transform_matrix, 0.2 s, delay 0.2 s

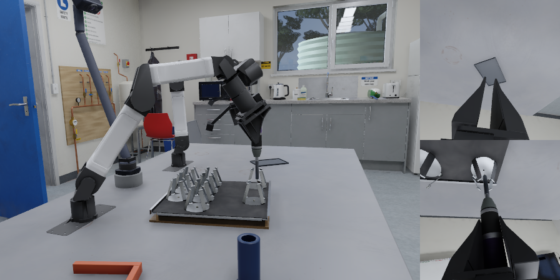R 467 10 181, 50 26 -82, -47 88 0, 33. L 298 415 187, 24 0 -97, 0 100 0, 15. Camera 672 -941 344, -34 93 -16, 94 34 -3
right matrix: -0.725 -0.473 0.500 0.467 -0.392 0.881 0.264 0.010 -0.565 -0.005 -0.825 0.181; gripper: 0.033
left matrix: -0.971 -0.001 0.238 0.298 -0.001 1.000 0.003 0.415 -0.238 0.003 -0.971 0.187; gripper: 0.015

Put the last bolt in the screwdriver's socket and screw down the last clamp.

right matrix: -0.735 -0.473 0.486 0.465 -0.400 0.881 0.253 0.008 -0.547 -0.009 -0.837 0.172; gripper: 0.023
left matrix: -0.972 -0.001 0.237 0.298 -0.001 1.000 0.002 0.415 -0.237 0.001 -0.972 0.187
